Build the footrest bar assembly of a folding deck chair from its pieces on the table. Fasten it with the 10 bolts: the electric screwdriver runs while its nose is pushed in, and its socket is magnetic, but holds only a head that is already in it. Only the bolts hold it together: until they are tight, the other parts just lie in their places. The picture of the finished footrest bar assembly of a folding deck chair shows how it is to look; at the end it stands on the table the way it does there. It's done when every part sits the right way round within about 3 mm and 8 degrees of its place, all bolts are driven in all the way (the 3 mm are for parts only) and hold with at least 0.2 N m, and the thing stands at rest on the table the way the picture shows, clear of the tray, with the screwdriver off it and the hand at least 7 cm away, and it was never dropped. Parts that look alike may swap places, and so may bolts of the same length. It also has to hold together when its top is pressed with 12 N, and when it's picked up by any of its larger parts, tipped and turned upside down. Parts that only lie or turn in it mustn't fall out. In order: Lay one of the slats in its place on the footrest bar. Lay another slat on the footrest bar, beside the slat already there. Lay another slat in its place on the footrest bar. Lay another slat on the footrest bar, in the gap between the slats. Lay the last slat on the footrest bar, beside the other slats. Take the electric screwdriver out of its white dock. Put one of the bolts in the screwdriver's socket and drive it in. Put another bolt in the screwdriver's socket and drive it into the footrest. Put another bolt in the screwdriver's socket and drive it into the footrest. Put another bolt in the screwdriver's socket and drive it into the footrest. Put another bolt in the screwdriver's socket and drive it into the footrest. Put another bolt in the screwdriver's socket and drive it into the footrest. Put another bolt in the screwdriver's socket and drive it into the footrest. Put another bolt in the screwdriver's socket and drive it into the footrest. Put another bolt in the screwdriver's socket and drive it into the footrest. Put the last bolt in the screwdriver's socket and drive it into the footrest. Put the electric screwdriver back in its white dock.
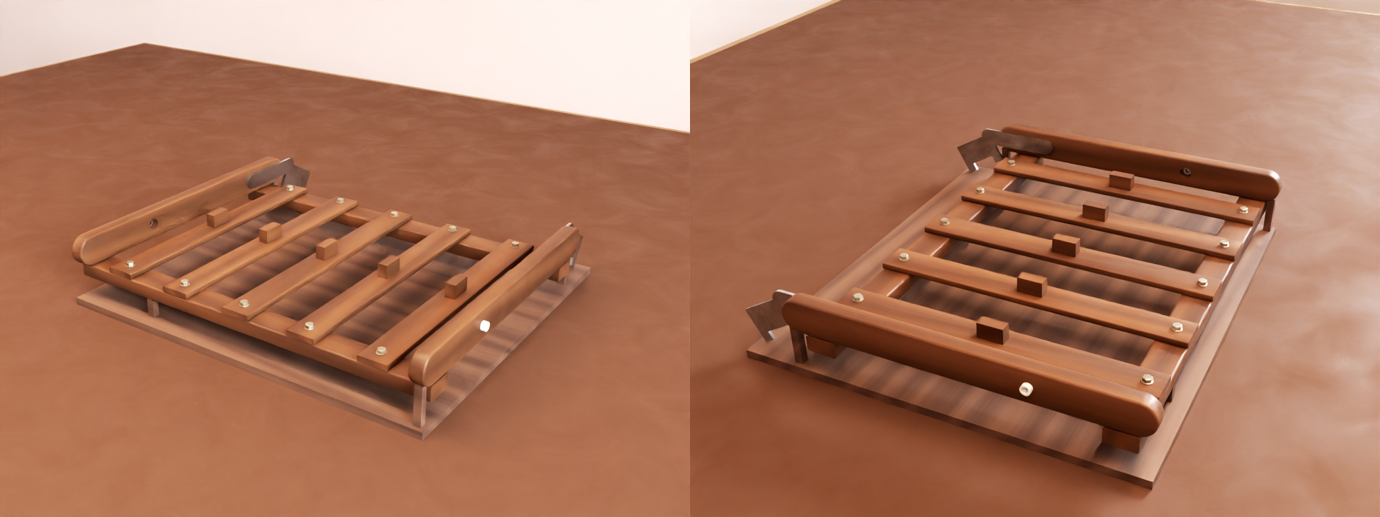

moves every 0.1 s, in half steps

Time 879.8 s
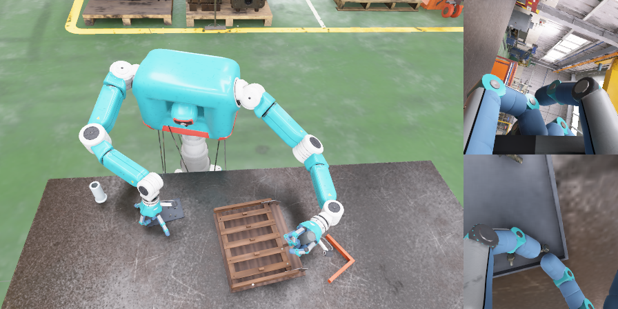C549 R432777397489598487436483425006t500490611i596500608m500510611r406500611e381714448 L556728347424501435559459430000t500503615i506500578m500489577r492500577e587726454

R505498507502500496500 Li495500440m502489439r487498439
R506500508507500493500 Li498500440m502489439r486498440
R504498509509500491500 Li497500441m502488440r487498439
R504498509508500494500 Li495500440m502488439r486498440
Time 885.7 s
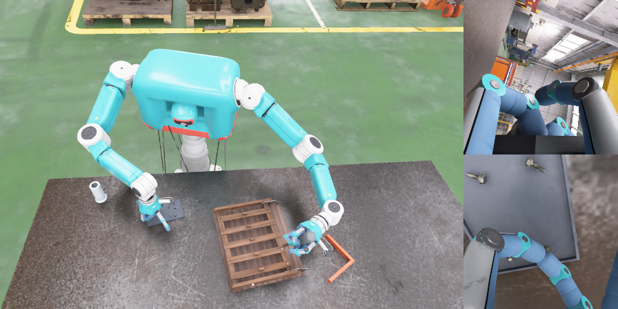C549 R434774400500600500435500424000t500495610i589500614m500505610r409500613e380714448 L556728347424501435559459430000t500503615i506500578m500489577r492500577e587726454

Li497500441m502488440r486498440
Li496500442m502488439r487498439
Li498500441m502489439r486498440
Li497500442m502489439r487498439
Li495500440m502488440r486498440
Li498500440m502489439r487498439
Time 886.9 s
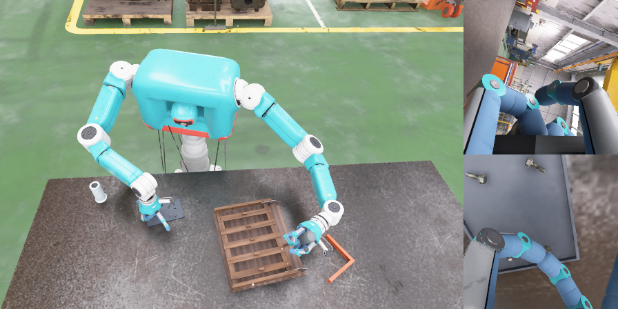C549 R434774400500600500435500424000t500496610i589500614m500505610r408500613e380714448 L556728347424501435559459430000t500503615i506500578m500489577r492500577e587726454

Rt500503499 Li497500442m502488439r486498440
Li495500440m502489439r487498439
Li498500440m502489439r486498440
Li497500441m502488440r487498439
Rt500503498m500495496 Li495500440m502488439r486498440
Li494500441m502489439r487498439
Li497500441m502489439r486498440
Li496500442m502488440r487498439
Li498500441m502488439r486498440
Li497500442m502489439r487498439
Li495500440m502489439r486498440
Li498500440m502488440r487498439
Li497500441m502488439r486498440
Li495500440m502489439r487498439
Li494500441m502489439r486498440
Li497500441m502488440r487498439
Li496500442m502488439r486498440
Li498500441m502489439r487498439
Li497500442m502489439r486498440
Li495500440m502488440r487498439
Rm500494496 Li498500440m502489439r486498440
Rt500504497i499500501 Li497500441m502488440r487498439
Ri498500501m500493495r501500500 Li495500440m502488439r486498440
Rt500505496i497500502m500492494r501500501 Li494500441m502489439r487498439
Rt500506496i497500502m500491493r501500501 Li497500441m502488440r486498440
Rt500506495i497500502m500490492r504500503 Li496500442m502488439r487498439
Ri497500502m500491493r502500502 Li498500441m502489439r486498440
Rt500503497i499500501m500495496 Li497500442m502489439r487498439
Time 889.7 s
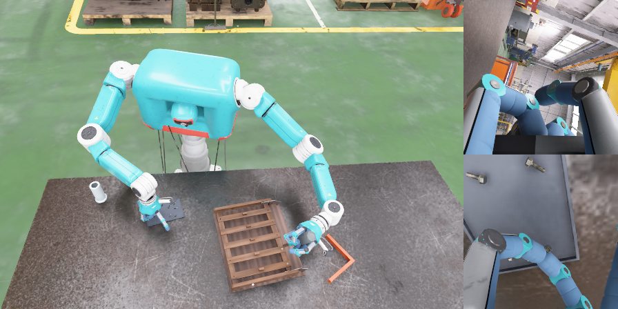C549 R434774400500600500435500424000t500496611i585500617m500505611r412500615e380714448 L556728347424501435559459430000t500503615i506500578m500489577r492500577e587726454

Ri502500499r498500499 Li495500440m502488439r486498440
Ri503500498r498500498 Li498500440m502489439r487498439
Rt500504497m500494495 Li497500441m502488440r486498440
Ri501500499m500493495r499500499 Li495500440m502488439r487498439
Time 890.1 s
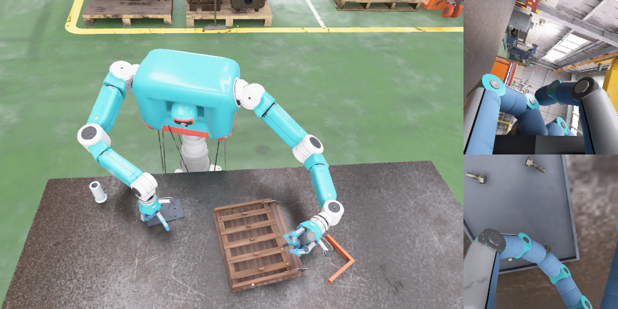C549 R434774400500600500435500424000t500496611i586500616m500505611r410500614e380714448 L556728347424501435559459430000t500503615i506500578m500489577r492500577e587726454

Rt500505496m500492494r503500502 Li494500441m502489439r486498440
Rt500506496i499500501m500491494r504500503 Li497500441m502489439r487498439
Ri498500501m500490493r504500503 Li496500442m502488440r486498440
Rt500505496i497500502m500492494r503500502 Li498500441m502488439r487498439
Rt500504497i499500500m500494496r501500501 Li497500442m502489439r486498440
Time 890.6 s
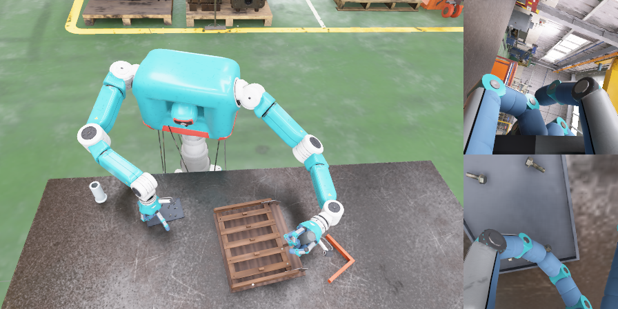C549 R434774400500600500435500424000t500496611i585500617m500505611r414500616e380714448 L556728347424501435559459430000t500503615i506500578m500489577r492500577e587726454

Ri502500499r500500499 Li495500440m502489439r487498439
Ri503500498r498500499 Li498500440m502488440r486498440
Ri503500498r498500498 Li497500441m502488439r487498439
Li495500440m502489439r486498440
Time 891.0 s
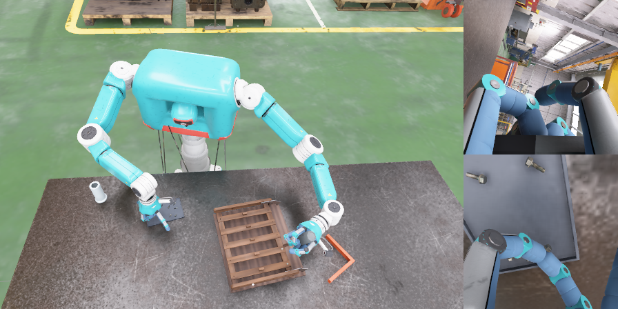C549 R434774400500600500435500424000t500496611i587500615m500505611r412500615e380714448 L556728347424501435559459430000t500503615i506500578m500489577r492500577e587726454

Ri502500499r496500497 Li494500441m502488440r487498439
Li497500441m502488439r486498440
Li496500442m502489439r487498439
Li498500441m502488440r486498440
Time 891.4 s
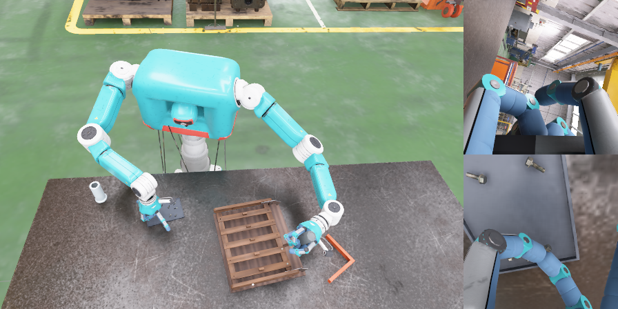C549 R434774400500600500435500424000t500496611i589500614m500505611r408500612e380714448 L556728347424501435559459430000t500503615i506500578m500489577r492500577e587726454

Ri501500499 Li497500442m502488439r487498439
Li495500440m502489439r486498440
L497492502i498500440m502488440r487498439
Ri499500500 L491488501i497500441m502488439r486498440
L478482500504502502500i495500440m502489439r487498439
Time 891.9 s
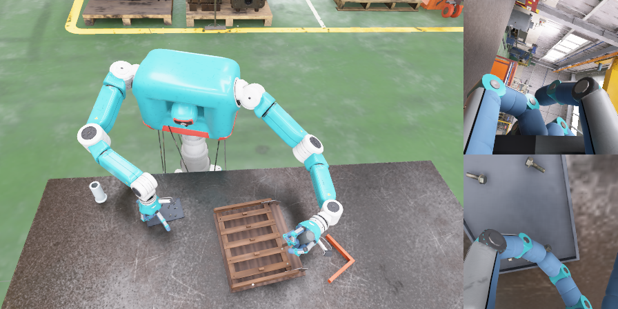C549 R434774400500600500435500424000t500496611i589500614m500505611r408500612e380714448 L554727347424501435559459430000t500503615i506500578m500489577r492500577e587726454

L462476498508502504500i494500441m502489439r486498440
L439470496511504505500i497500441m502488440r487498439
L419466496512504506500i496500442m502488439r486498440
L406468495514504510500i498500441m502489439r487498439
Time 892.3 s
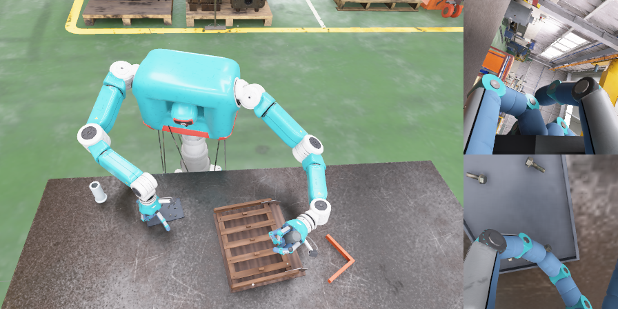C549 R434774400500600500435500424000t500496611i588500614m500505611r408500612e380714448 L540722346422502438559468426000t500503615i506500578m500489577r492500577e587725452

L401474494517506510500i497500442m502489439r486498440
L401480494516506509500i495500440m502488440r487498439
L401484498516506509500i498500440m502488439r486498440
L398488498517506510500i497500442m502489439r487498439
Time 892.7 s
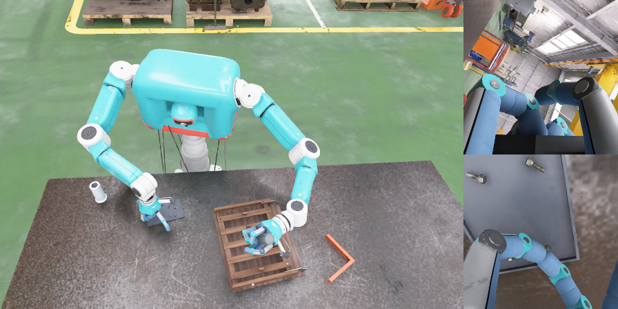C549 R434774400500600500435500424000t500496611i588500614m500505611r408500612e380714448 L517719344419502441557482420000t500503615i506500578m500489577r492500577e582723446

L395494493517506510500i495500440m502489439r486498440
L394500489517504510500i494500441m502489439r487498439
L398500486517504510500i497500441m502488440r486498440
R504492499494500499500 L400500490517506510500i496500442m502488439r487498439
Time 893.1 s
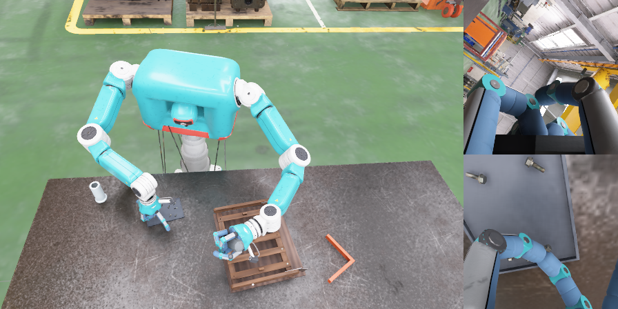C549 R434774400500600500435500424000t500496611i588500614m500505611r408500612e380714448 L494719340416501445555497416000t500503615i506500578m500489577r492500577e571723437

R509486496488502501500 L401504491516506509500i498500441m502489439r486498440
R519478492477508499500 L401510494516506509500i497500442m502489439r487498439
R529472489464512498500e492484499 L401516494516504509500i495500440m502488440r486498440
R537464484451514500500 L408518494515504507500i498500440m502489439r487498439
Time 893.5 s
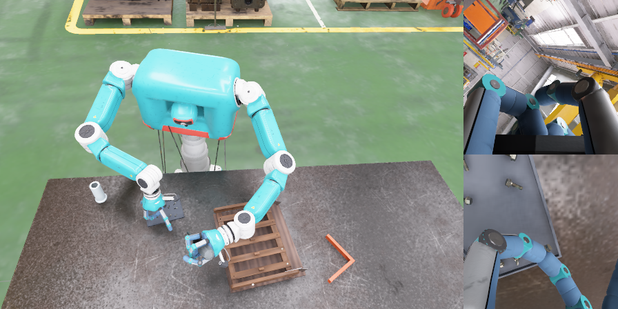C549 R439769397500598479430484430000t500496611i588500614m500505611r408500612e378712448 L472723338414501449551511415000t500503615i506500578m500489577r492500577e555724430

R546458478440516498500t500505496i499500501m500493494r501500500 L422516493513504505500i497500442m502489439r486498440
R549456476439518494500m500492494r501500501 L443516496511504505500i495500440m502488440r487498439
R548454474441516492500t500506495i498500502m500491493r501500501 L463510499507502503500i494500441m502488440r486498440
R545460471448512492500i497500502m500490492r504500503 L480502502i497500441m502489439r487498439
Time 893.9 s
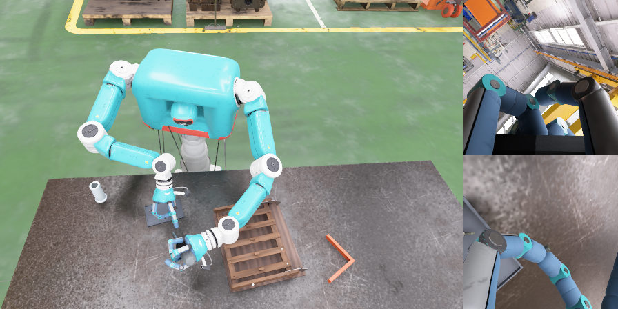C549 R449760390499579439422461452000t500496611i587500615m500505611r409500613e381711447 L461727337413500451548518414000t500503615i506500578m500489577r492500577e543725427

R539466465459510494500t500507495i496500502r502500502 L492496503502500499500i496500442m502489439r486498440
R528476463475506496500t500507494i496500502m500489491 L500496503i498500441m502489439r487498439
R519484465489502498500t500508493i497500502m500488490r502500501 Li497500442m502489439r486498440
R509490471494500499500i498500502m500487489e519492496 Li495500440m502489439r487498439
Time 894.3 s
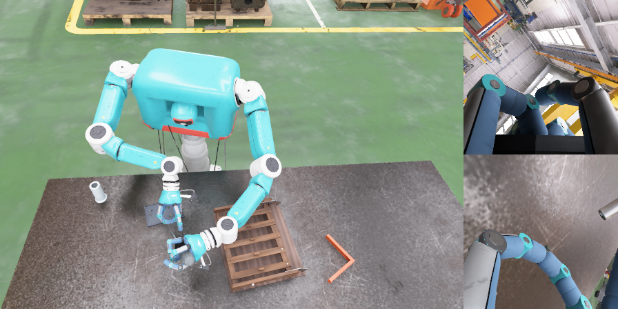C549 R455755382498568427419457461000t500497611i583500618m500505611r412500615e388711446 L460727337413501451548519414000t500503615i506500578m500489577r492500577e542725427

R506492484497500500500t500509492i497500502m500486488r503500502 Li498500440m502489439r486498440
R503496493i497500502r505500503 Li497500442m502488440r487498439
Rt500510491i497500502m500485487r506500503 Li495500440m502488440r486498440
Rt500507494i497500501m500488491 Li494500441m502489439r487498439
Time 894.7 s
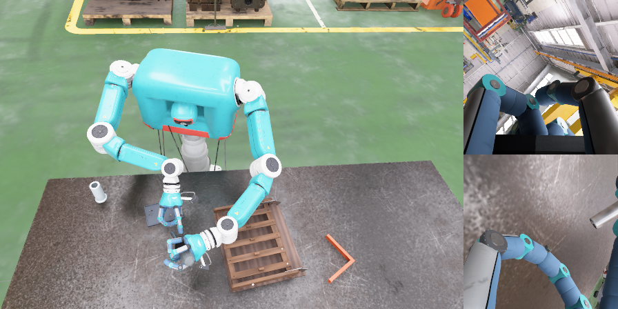C549 R455755380498568427419456462000t500497610i580500620m500503610r418500618e390710446 L460727337413501451548519414000t500503615i506500578m500489577r492500577e542725427

Rt500505496i499500500m500492494r503500502 Li497500441m502489439r486498440
Rt500503498i503500498m500495497r498500499 Li496500442m502489439r487498439
Ri507500496r496500498 Li498500441m502488440r486498440
Ri507500496r495500497 Li497500442m502489439r487498439
Ri506500497r495500497 Li495500440m502489439r486498440
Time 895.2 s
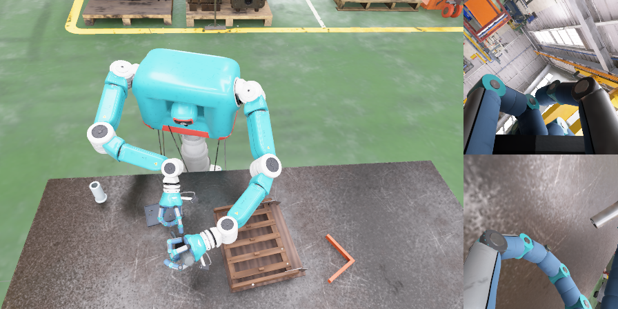C549 R455755380498568427419456462000t500497611i585500617m500504611r415500617e390710446 L460727337413501451548519414000t500503615i506500578m500489577r492500577e542725427

Ri504500498r496500497 Li498500440m502489439r487498439
Ri502500498 Li497500442m502489439r486498440
Ri502500498 Li495500440m502489439r487498439
Li494500441m502489439r486498440
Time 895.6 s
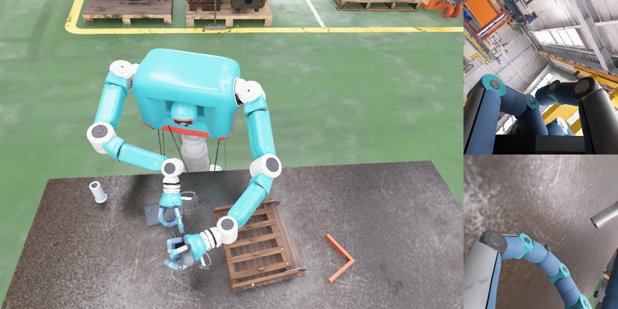C549 R455755380498568427419456462000t500497611i588500615m500504611r412500615e390710446 L460727337413501451548519414000t500503615i506500578m500489577r492500577e542725427

Ri501500499 Li497500441m502489439r487498439
Rr499500500 Li496500442m502488440r486498440
Li498500441m502488440r487498439
Li497500442m502489439r486498440
Li495500440m502489439r487498439
